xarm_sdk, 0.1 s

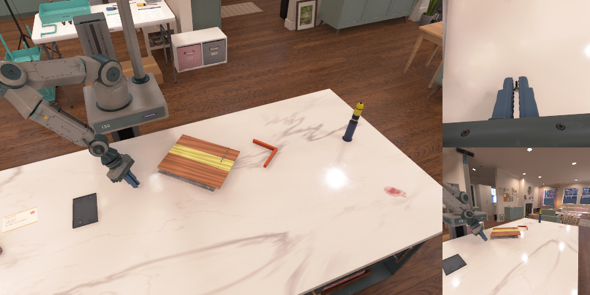R 447 -13 75, 29 36 -89, 77 -64 -2, 6. Base. Camera 1300 31 1047, -66 26 -70, 38 92 -1
arm.set_servo_cartesian([447.0, -13.1, 74.8, -178.9, -27.6, 49.6])
arm.set_gripper_position(47)
base.move(0.0, 0.0, 0.0)

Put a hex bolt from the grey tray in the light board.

arm.set_servo_cartesian([449.7, 32.7, 75.3, -179.3, -21.3, 42.8])
arm.set_gripper_position(1)
